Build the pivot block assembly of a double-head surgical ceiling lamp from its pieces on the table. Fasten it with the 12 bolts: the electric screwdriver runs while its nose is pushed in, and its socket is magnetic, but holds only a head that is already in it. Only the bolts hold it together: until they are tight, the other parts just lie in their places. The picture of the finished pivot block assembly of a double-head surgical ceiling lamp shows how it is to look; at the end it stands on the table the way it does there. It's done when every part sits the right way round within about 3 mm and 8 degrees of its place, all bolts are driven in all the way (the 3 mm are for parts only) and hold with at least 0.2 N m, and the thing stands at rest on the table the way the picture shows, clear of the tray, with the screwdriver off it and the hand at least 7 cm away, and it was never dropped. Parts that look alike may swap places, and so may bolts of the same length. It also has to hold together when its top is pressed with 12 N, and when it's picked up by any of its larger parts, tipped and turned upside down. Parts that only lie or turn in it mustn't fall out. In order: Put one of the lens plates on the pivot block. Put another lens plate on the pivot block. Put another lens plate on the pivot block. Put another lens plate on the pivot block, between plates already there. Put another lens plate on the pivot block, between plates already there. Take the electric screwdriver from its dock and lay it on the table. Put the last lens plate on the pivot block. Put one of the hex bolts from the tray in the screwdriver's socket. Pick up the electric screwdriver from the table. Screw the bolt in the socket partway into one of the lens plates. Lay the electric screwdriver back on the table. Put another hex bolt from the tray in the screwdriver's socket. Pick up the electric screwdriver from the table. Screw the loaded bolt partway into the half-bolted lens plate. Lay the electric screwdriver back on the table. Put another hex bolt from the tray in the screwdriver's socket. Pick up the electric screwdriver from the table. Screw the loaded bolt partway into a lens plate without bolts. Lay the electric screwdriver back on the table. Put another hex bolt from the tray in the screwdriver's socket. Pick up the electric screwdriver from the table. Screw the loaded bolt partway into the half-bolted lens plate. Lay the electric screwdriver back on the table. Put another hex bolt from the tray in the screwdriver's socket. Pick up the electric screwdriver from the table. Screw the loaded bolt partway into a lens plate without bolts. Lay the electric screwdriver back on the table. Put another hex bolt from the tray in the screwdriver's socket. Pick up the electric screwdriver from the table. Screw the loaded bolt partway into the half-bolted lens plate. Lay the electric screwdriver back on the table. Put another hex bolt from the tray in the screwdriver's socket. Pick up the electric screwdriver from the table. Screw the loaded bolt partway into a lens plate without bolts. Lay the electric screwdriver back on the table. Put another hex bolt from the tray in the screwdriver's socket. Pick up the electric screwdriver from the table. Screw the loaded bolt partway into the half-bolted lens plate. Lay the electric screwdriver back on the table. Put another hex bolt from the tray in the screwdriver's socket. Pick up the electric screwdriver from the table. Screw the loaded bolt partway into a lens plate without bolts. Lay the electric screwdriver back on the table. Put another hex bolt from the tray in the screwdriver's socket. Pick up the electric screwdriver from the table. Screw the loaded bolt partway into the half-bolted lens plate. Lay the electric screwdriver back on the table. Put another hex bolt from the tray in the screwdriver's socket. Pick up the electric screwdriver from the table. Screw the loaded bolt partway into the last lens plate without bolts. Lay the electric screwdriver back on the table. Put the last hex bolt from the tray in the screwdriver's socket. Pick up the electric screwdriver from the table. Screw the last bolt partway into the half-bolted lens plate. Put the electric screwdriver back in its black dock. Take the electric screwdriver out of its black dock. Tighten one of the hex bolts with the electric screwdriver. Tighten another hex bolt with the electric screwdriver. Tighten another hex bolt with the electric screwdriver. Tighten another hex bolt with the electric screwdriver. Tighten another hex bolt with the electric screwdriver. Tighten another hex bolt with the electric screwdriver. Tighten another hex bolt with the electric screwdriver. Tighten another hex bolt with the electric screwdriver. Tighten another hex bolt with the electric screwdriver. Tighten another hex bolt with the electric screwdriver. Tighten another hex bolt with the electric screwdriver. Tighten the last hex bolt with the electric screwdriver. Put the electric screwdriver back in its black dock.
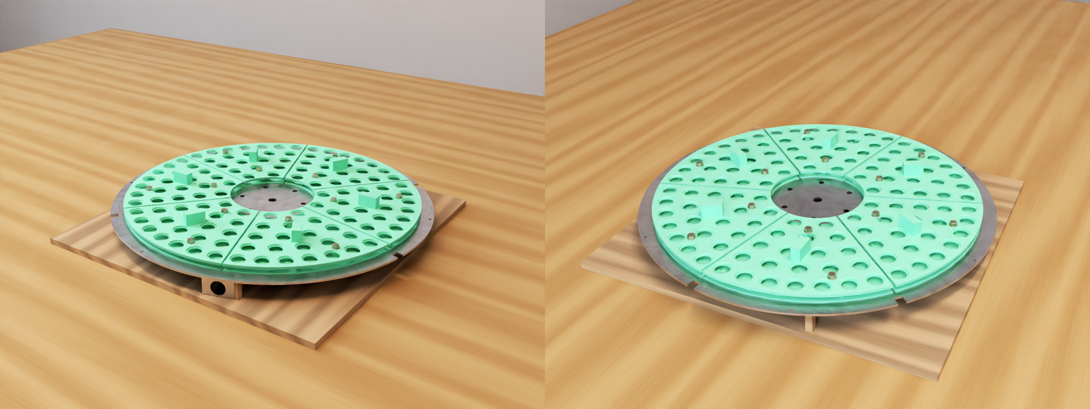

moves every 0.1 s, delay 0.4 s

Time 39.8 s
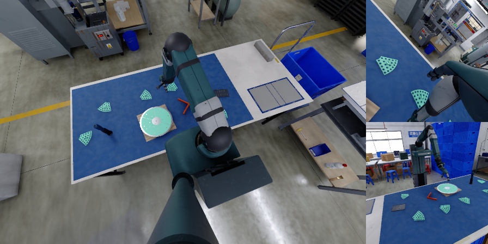C569 R460706413499600501456499590096t515488623i521606624m504606625e495577349

hold
hold
hold
hold
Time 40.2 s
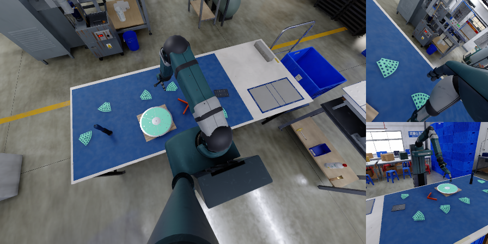C569 R456706415500600500455500589096t515488623i521606624m504606625e494579349

R500499500
hold
Re502502497
hold
Re503503495
hold
Re503505494
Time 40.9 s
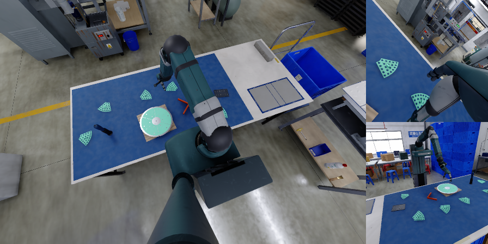C569 R456706415500600500455500589096t515488623i521606624m504606625e494578349

Re504504493
Re505507492
Re505506491
Re504506492
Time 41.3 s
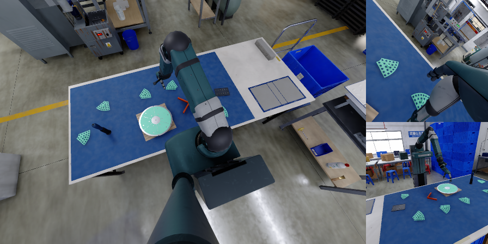C569 R457700415500600500455500589096t515488623i521606624m504606625e495574348

Re504506492
Re505507491
Re505508491
Re505509490
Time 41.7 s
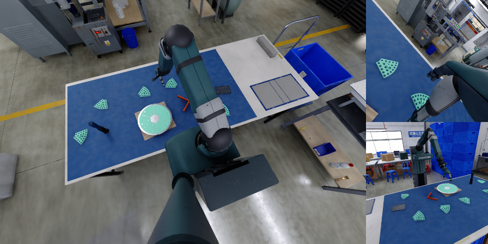C569 R456691415500600500455500589096t515488623i521606624m504606625e496567345

Re505509490
Re505510490
Re505510490
Re505510490
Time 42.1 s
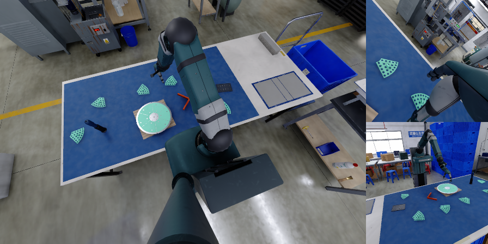C569 R456681415500600500455500589096t515488623i521606624m504606625e498560341

Re505510491
Re505510491
Re504510492
Re504510492
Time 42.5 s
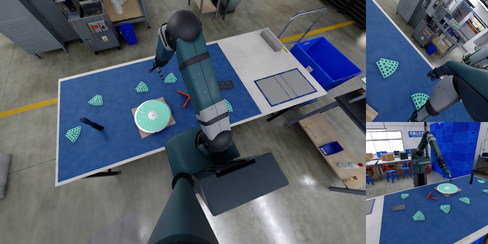C569 R456671415500600500455500589096t515488623i521606624m504606625e500554337

Re504510493
Re503509494
Re503508495
hold
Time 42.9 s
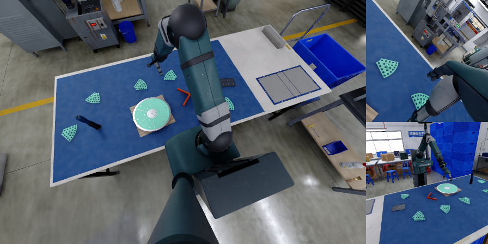C569 R456662415500600500455500589096t515488623i521606624m504606625e502550333

R500501500e502507496
hold
hold
Re501503498
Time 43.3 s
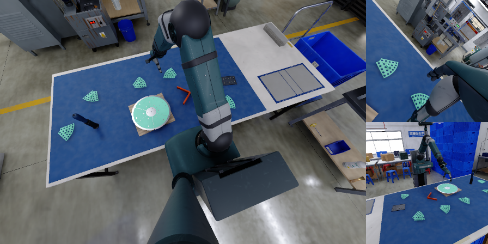C569 R456656415500600500455500589096t515488623i521606624m504606625e504547330

hold
hold
R500500500
hold
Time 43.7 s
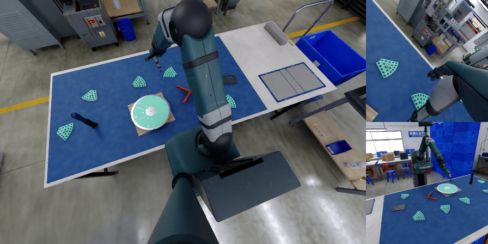C569 R456654415500600500455500589096t515488623i521606624m504606625e504546329

hold
hold
hold
hold
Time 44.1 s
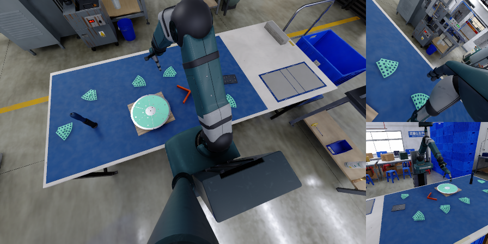C569 R456652415500600500455500589096t515488623i521606624m504606625e504546329

hold
R500499500e502504497
hold
Re503508495
Re503508494
Re503510494
Re503510494
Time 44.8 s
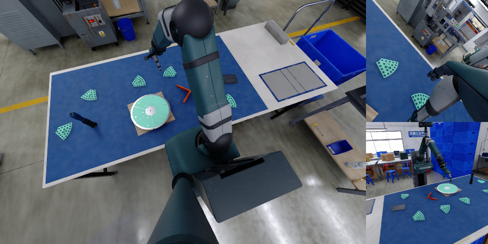C569 R456651415500600500455500589096t515488623i521606624m504606625e505545328

Re504511493
Re504513493
Re504514493
Re504515492
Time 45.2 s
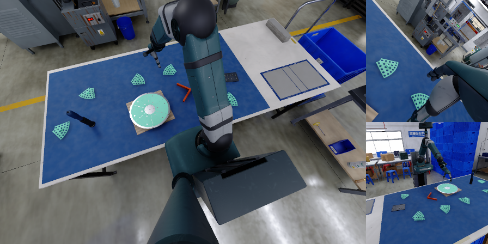C569 R456645415500600500455500589096t515488623i521606624m504606625e506543326

Re504516492
Re504516492
Re504517492
Re504518493
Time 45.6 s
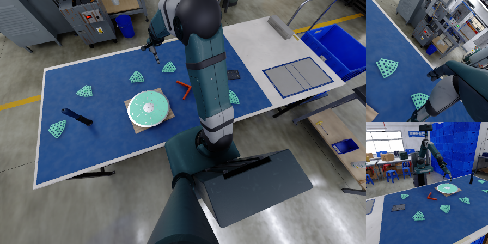C569 R456637415500600500455500589096t515488623i521606624m504606625e507540323

Re504519493
Re504519493
Re503519494
Re503519494
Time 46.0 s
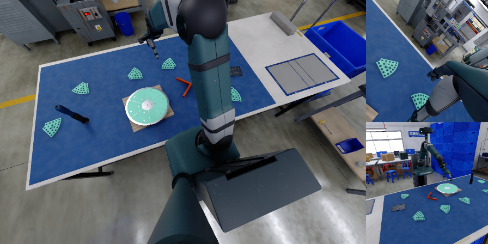C569 R456628415500600500455500589096t515488623i521606624m504606625e509537320

Re503519495
Re503519495
Re502518496
Re502517497
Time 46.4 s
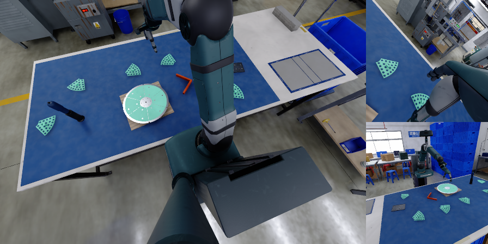C569 R456618415500600500455500589096t515488623i521606624m504606625e511535317

Re502515497
Re501514498
Re501513498
R500501500e501512498
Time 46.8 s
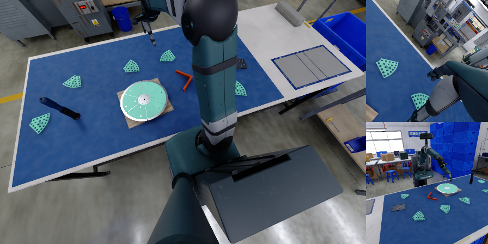C569 R456609415500600500455500589096t515488623i521606624m504606625e512534315

hold
Re501508499
hold
hold
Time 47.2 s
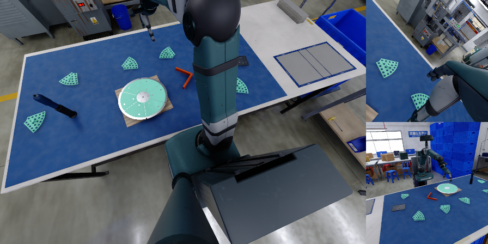C569 R456602415500600500455500589096t515488623i521606624m504606625e512533313

hold
hold
hold
hold
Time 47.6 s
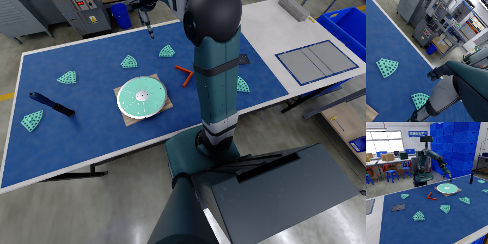C569 R456599415500600500455500589096t515488623i521606624m504606625e513534313

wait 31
Ri499500500m500496500
Ri497500500m500476497
Ri496500500m501449480
Ri495500500m502444456
Rm502464456
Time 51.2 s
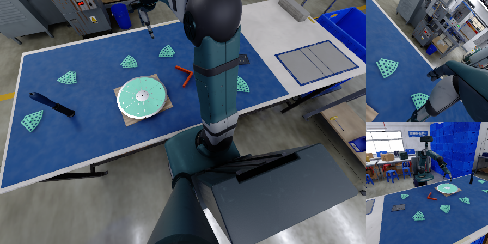C569 R456600415500600500455500589096t515488623i521606624m504606625e513534313

Rm501486472
Rm501497491
Rm500499494
hold
